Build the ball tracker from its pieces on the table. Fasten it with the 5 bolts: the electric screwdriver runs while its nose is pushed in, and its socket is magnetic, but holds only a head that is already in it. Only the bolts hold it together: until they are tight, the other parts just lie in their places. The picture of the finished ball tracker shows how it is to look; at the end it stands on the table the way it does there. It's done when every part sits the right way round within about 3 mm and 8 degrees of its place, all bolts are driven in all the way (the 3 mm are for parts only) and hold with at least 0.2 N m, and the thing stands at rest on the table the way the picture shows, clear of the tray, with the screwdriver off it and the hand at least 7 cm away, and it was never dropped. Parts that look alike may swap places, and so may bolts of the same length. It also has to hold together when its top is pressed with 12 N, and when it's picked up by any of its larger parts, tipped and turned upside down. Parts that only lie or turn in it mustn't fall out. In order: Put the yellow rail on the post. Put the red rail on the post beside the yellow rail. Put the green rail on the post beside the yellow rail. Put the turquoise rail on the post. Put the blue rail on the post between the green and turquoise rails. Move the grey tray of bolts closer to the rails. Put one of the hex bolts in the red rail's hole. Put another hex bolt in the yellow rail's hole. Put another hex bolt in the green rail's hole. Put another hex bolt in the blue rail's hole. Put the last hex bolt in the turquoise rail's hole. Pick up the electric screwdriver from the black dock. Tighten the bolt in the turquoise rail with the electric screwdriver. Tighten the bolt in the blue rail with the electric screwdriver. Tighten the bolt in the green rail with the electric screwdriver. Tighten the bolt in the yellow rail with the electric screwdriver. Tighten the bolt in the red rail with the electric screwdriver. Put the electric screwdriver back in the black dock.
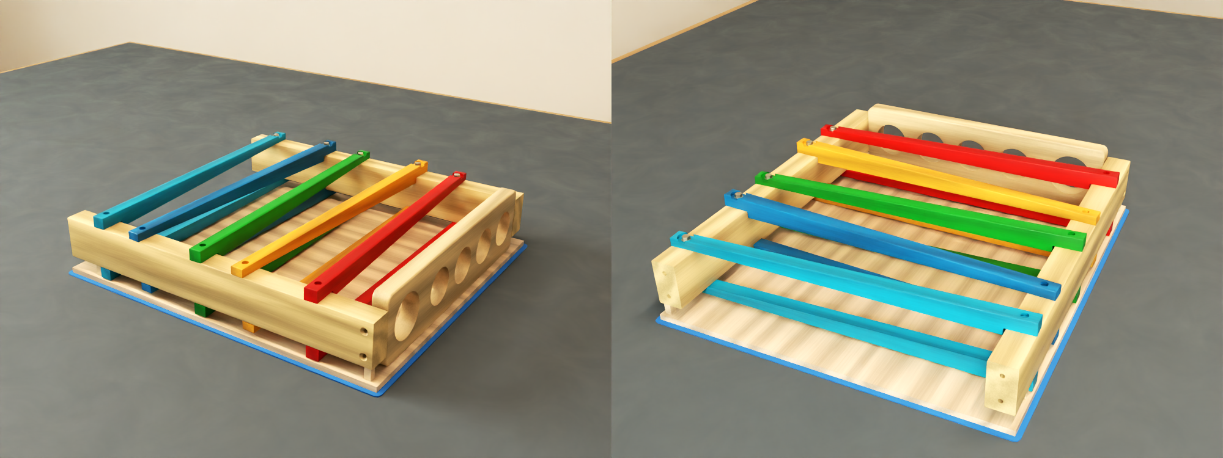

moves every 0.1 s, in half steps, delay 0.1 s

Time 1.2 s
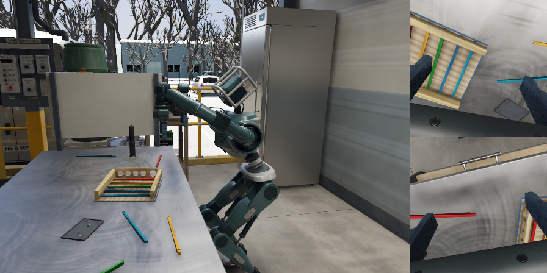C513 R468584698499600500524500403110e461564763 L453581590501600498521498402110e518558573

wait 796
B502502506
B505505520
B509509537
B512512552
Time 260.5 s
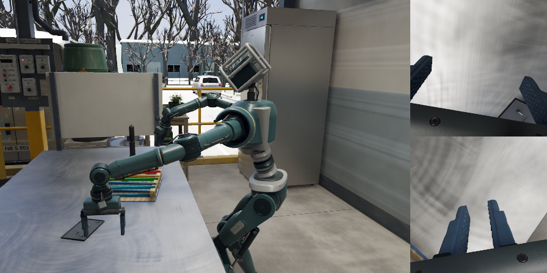C513 R431620710471593522556498583024e517549721 L412642481498600498400498492110e483570504

B493517439
B494514448
B495511457
B496509467
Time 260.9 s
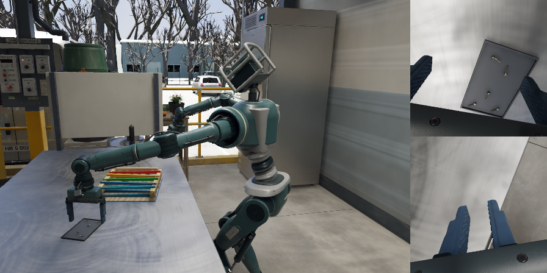C513 R451620725475593527570498571024e537549720 L391642503498600498401498511110e465570513

B497506478
B499503490
hold
hold
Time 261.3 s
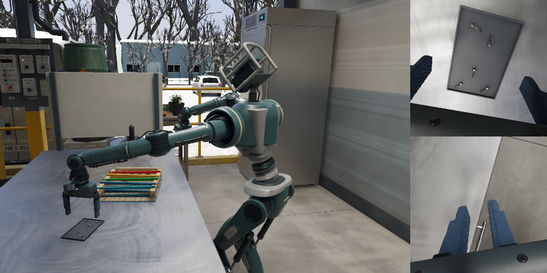C513 R459620730477593529575498566024e544549718 L383642513498600499402498518110e458570517

hold
hold
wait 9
L499502503
L497504504
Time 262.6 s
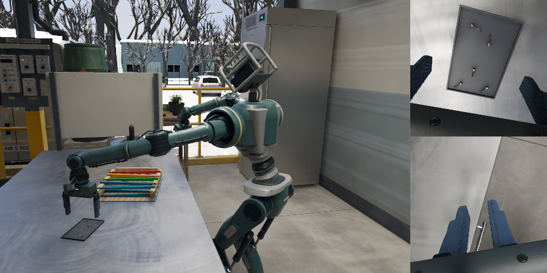C513 R459620730477593529575498566024e544549718 L384642513498600499402498517110e458570517

L498510505500502500500
L499518507
L499528507
L498536505
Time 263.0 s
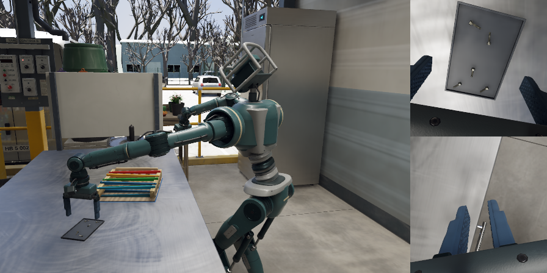C513 R459620730477593529575498566024e544549718 L383645514498600499402498518110e457570518

L498538501500502500500
L498536501
L497526499
L498516501
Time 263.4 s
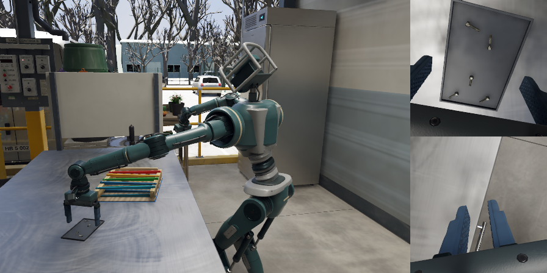C513 R459620730477593529575498566024e544549718 L383652514498600499402498519110e456574521

L500508500
hold
hold
hold
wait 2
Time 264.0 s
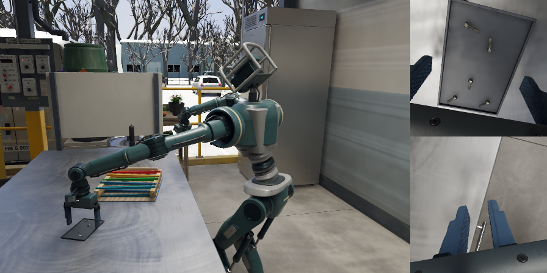C513 R459620730477593529575498566024e544549718 L383654514498600499402498519110e455575522

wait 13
L500504500
L501508502
L499514503501498502500
L499516503501498502494
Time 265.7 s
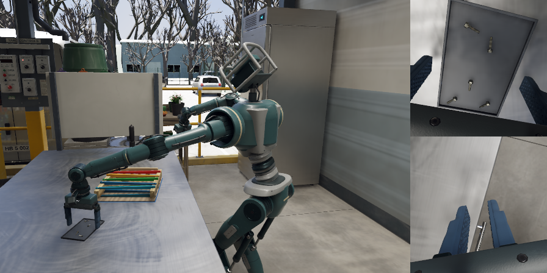C513 R459620730477593529575498566024e544549718 L383655514498600499402498519110e455575522

L501514502
L501510502
L500508500500500500504
hold
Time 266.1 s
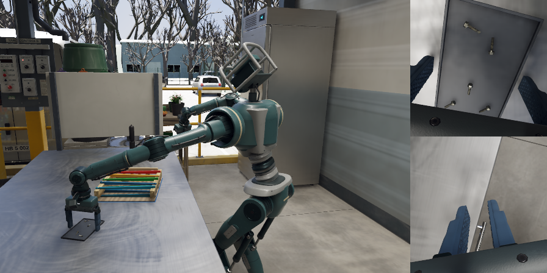C513 R459620730477593529575498566024e544549718 L383658515497600499402497518104e455576523

hold
L499500498500500500460
L499500498500500500460
L500500500500500500460
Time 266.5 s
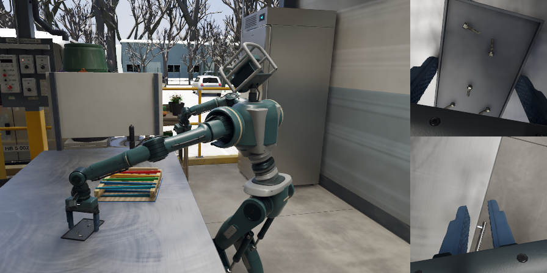C513 R459620730477593529575498566024e544549718 L383658515497600499402497518096e455577523

L500500500500500500490
L500500500500500500490
L500500500500500500490
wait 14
L501498502
L501494502
L501488502
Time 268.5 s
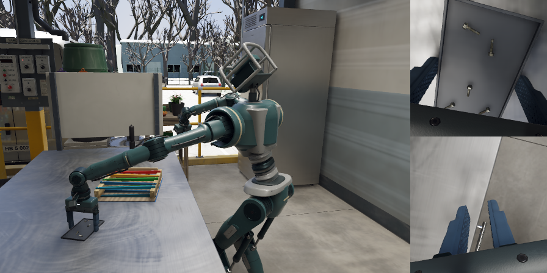C513 R459620730477593529575498566024e544549718 L383658515497600499402497518096e455577523

L501476502
L503458501500502500500
L507446505500504500500
L514448515500506500500
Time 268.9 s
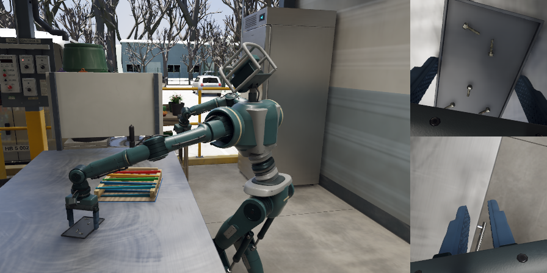C513 R458620729477593529575498566024e544549718 L383655515498600499402498519096e456575521

L526460527500510500500
L542476537500516500500
L553486545501520502500
L558490552502522499500
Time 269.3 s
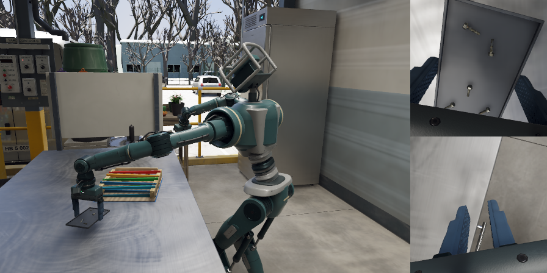C513 R458620730477593529575498566024e544549718 L388647520497600499404498526096e461569513

L560494555502524499500
L561496557500524500500
L557498555500524500500
L550500549502520499500
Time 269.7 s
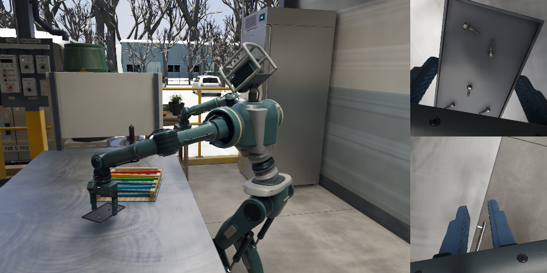C513 R459620730477593529575498566024e544549718 L400647531497600499409497542096e468565506

L541506538502516499500
L532516525500512500500
L520524515500508500500
L510526506
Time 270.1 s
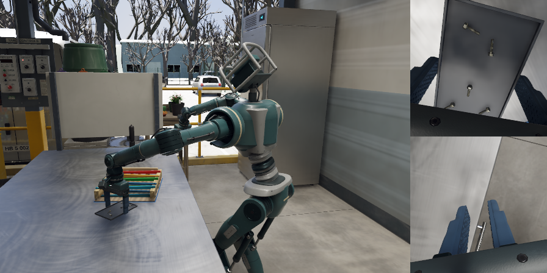C513 R459620730477593529575498566024e544549718 L409650540497600500415497553096e471564504

L503520501
L500512500
L502504499
hold
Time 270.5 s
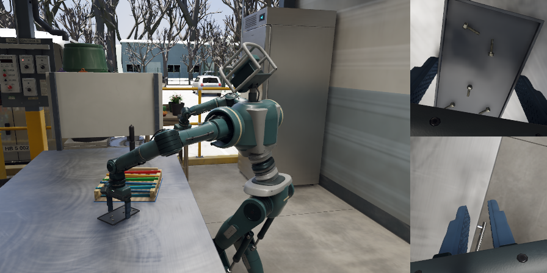C513 R459620729477593529575498566024e544549718 L410656540497600500416497554096e469565505

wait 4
L501494502
L501496502
L501498502
L500498500
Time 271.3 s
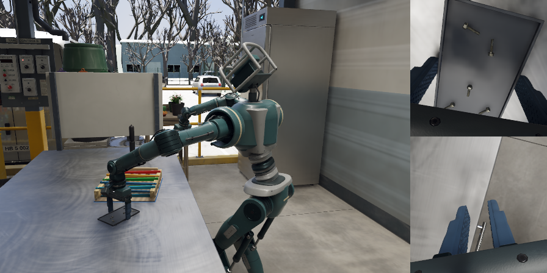C513 R459620730477593529575498566024e544549718 L411656541497600500416497554096e469565505

L501500502
L501500502
L501500502
L500498500
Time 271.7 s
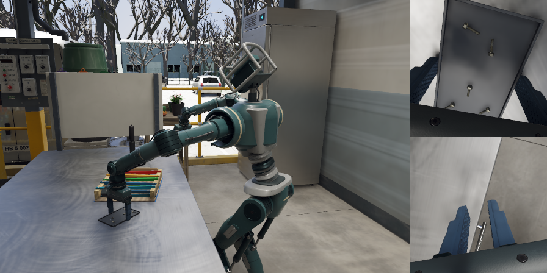C513 R459620730477593529575498566024e544549718 L411658541497600500416497554096e469566505

L502498499
L502500499
L502502499
L500494500
hold
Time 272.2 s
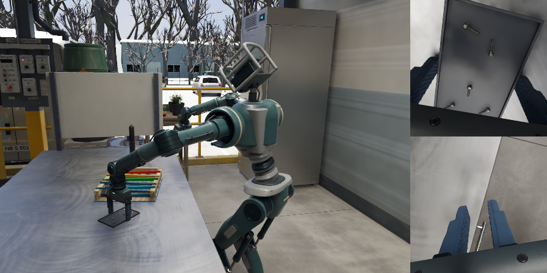C513 R459620730477593529575498566024e544549718 L411658541497600500416497554096e469566506

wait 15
L502494499
hold
hold
hold
hold
hold
hold
hold
